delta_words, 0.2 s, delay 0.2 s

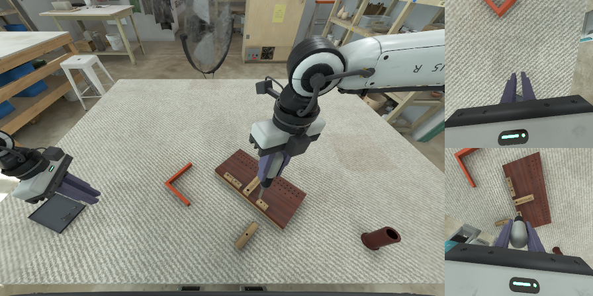R 121 344 223, 0 100 0, 94 0 34, 34. L -409 476 219, 23 97 2, 25 -4 -97, 14. Base. Head 0 48. Camera 557, 0 74 67, 100 0 0

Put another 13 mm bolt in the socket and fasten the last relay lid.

R up 1 close 34 L left 88 down 16 near 6 tipnear 1 ccw 3 tipleft 10
